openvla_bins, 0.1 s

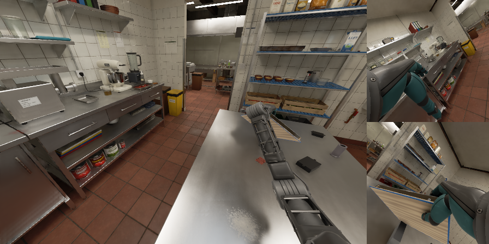R 509 -29 753, 49 55 67, 64 -75 15, 19, tips 15 29 124, 22 63 126, 5 62 126, -13 60 122. L -460 230 163, -21 52 83, 35 83 -43, 96, tips 15 12 123, 22 -106 124, 4 -106 125, -12 -107 122. Base. Head -46 30. Camera 1387, 0 -86 -50

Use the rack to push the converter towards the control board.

121 130 125 128 128 128 10 128 128 128 128 128 128 128 128 128 128 128 128 128 128 128 128 128 128 254 128 128 128 128 128 128 128 128 128 128 128 128 128 128 128 128 128
